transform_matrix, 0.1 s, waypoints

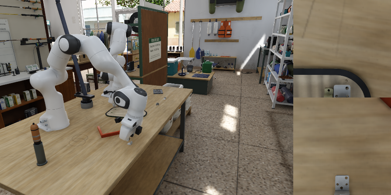R 628 -372 48, -26 0 -96, -1 100 0, 34. L 256 41 54, -25 -4 -97, -14 99 0, 20. Camera 1134 -1221 605, -40 86 -32, 91 42 -2
right matrix: -0.964 -0.005 -0.264 0.628 -0.005 1.000 -0.003 -0.372 0.264 -0.002 -0.964 0.048; gripper: 0.034
left matrix: -0.958 -0.142 -0.250 0.256 -0.137 0.990 -0.038 0.041 0.252 -0.002 -0.968 0.054; gripper: 0.020

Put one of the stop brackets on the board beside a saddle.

left matrix: -0.958 -0.142 -0.250 0.256 -0.136 0.990 -0.038 0.041 0.253 -0.002 -0.968 0.041; gripper: 0.018
